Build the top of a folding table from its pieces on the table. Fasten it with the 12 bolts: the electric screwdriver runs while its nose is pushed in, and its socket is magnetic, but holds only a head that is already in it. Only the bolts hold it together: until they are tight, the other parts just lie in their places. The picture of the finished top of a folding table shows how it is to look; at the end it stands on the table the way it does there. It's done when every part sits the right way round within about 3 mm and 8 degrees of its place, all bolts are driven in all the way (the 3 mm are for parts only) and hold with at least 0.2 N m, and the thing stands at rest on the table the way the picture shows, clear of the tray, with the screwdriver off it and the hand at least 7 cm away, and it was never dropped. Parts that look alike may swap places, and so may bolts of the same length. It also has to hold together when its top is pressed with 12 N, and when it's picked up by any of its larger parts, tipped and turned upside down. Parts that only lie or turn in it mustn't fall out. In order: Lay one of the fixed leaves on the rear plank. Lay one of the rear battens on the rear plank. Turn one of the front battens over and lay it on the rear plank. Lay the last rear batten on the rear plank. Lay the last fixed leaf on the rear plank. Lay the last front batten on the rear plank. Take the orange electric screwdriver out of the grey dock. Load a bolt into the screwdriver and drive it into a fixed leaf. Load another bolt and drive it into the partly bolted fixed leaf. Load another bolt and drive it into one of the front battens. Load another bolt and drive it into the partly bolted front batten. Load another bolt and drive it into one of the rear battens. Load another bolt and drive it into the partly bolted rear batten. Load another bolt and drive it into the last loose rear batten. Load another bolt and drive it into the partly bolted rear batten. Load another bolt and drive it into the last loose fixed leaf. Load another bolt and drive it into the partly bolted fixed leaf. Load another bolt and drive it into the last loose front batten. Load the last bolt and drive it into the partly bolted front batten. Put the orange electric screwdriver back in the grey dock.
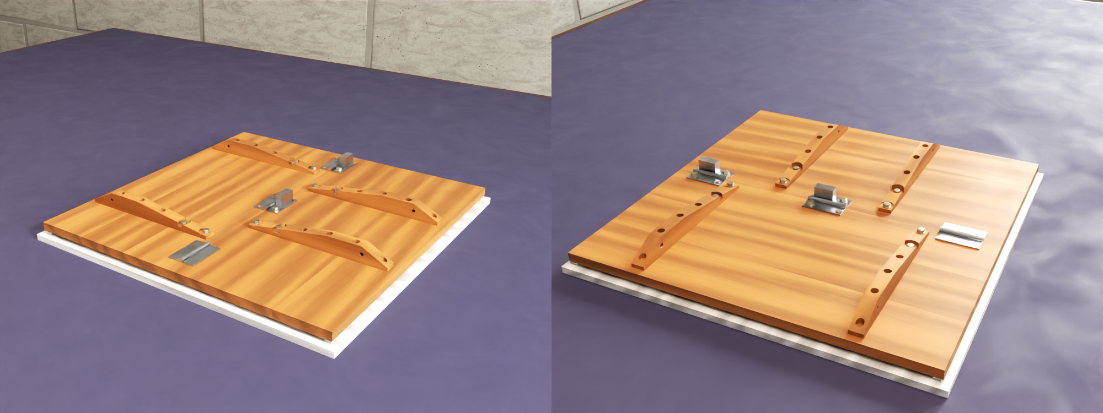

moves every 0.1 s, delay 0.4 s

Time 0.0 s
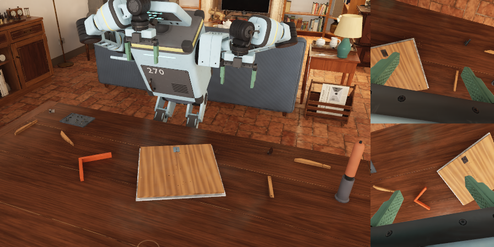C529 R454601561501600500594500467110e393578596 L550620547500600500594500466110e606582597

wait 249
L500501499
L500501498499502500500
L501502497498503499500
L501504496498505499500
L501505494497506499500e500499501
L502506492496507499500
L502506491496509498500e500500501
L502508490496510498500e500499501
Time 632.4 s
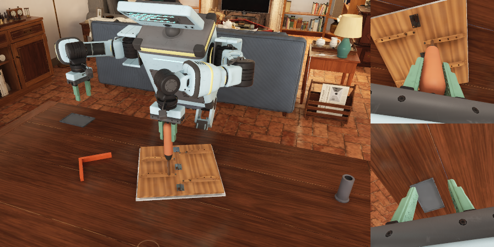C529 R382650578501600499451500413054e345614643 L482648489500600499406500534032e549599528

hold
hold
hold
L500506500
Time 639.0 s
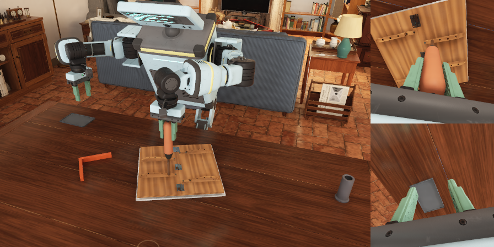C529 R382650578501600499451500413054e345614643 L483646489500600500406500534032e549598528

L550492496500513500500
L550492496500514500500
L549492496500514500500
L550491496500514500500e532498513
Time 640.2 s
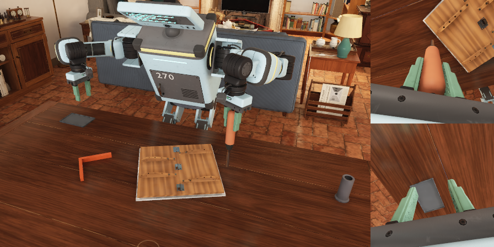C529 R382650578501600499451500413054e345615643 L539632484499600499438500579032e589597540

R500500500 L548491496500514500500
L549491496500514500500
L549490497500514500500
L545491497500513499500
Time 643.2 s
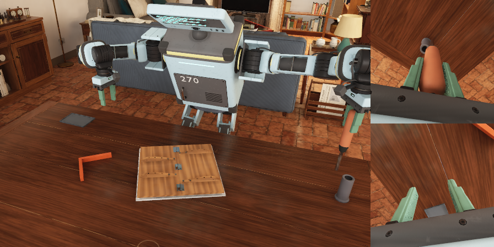C529 R414650566501600499450500413054e376615632 L629623467499600500489500599032e633597539

hold
hold
hold
hold
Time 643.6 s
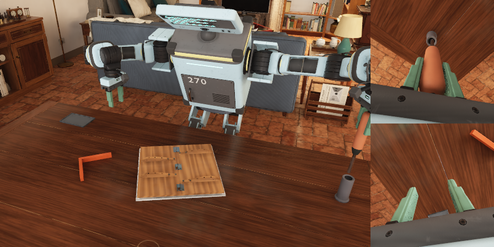C529 R423650563501600499450500413054e386615628 L638623464499600500489500599032e643597535

hold
hold
hold
hold
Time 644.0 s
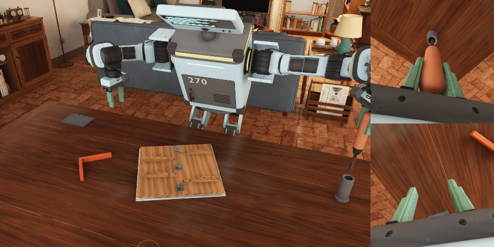C529 R422650563501600499450500413054e386615628 L637623464499600500489500599032e643597535

hold
hold
hold
hold
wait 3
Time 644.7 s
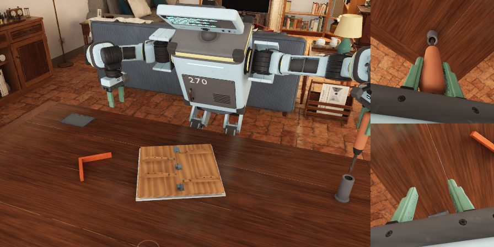C529 R422650563501600499450500413054e386615628 L638623464499600500489500599032e643597535

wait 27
L500500500
L501503501
L501507501
L501512501
L501517501500500499500
L500521500
L500525500
L500528501
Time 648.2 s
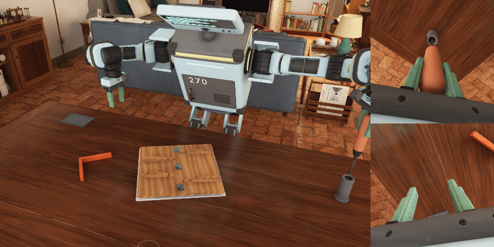C529 R422650563501600499450500413054e386615628 L638627464499600500489500599032e644598536

L501528501
L500524500
L500520500
L500516501
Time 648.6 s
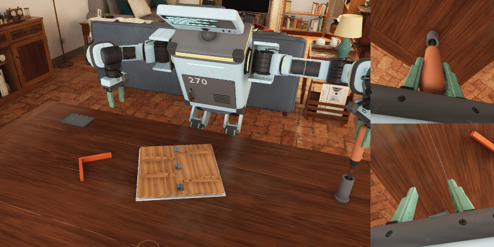C529 R422650563501600499450500413054e386615628 L638638464500600500489500599032e647603538

L499511500
L499508500
L500505500
L500503501
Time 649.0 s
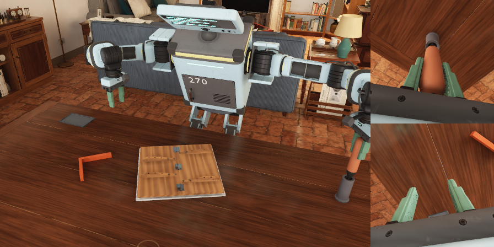C529 R422650563501600499450500413054e386615628 L638647464500600500489500599032e649606539

L500501501
hold
L501500500
hold
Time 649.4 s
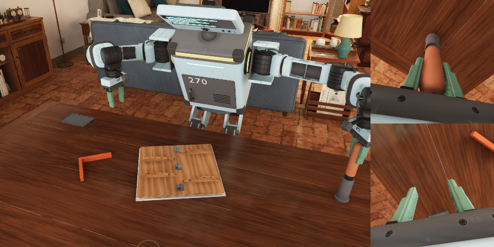C529 R422650563501600499450500413054e386615628 L638651464500600500489500599032e649607539

hold
hold
hold
hold
L500501500500500500522
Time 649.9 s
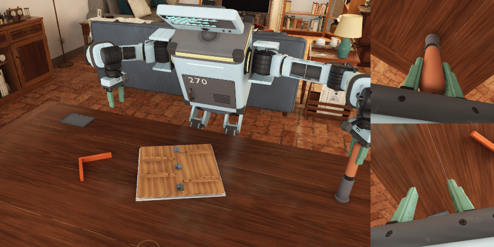C529 R422650563501600499450500413054e386615628 L638651464499600500489500599032e649607539

hold
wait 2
L500498500
L500493500
L500487500
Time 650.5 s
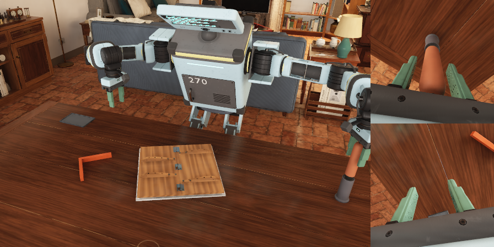C529 R422650563501600499450500413054e386615628 L638651464499600500489500599054e649607540

L500479500
L500472500
L499467500
L499466500
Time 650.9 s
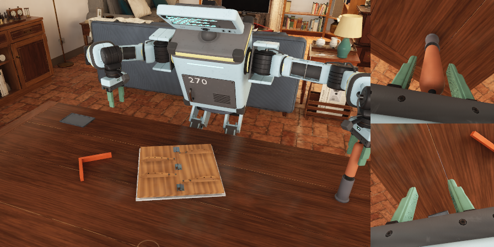C529 R422650563501600499450500413054e386615628 L638648464499600500489500599054e649607539

L500468499e492485495
L500474500
L500482500
L500490500
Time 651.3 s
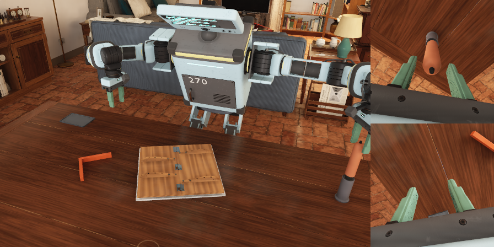C529 R422650563501600499450500413054e386615628 L638635464499600499489501599054e647603537

hold
hold
hold
hold
